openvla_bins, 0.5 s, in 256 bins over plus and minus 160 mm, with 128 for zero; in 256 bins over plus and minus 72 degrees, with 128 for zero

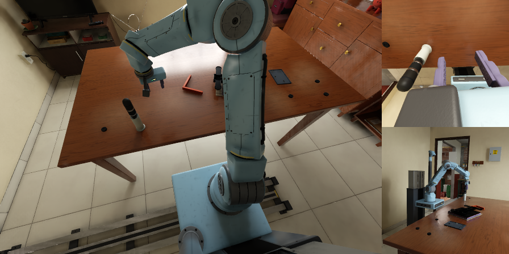R -182 -169 630, -5 42 90, 92 -33 21, 52. Base. Camera 637, 0 -54 -84

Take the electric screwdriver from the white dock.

73 159 72 118 125 112 183 128 128 128
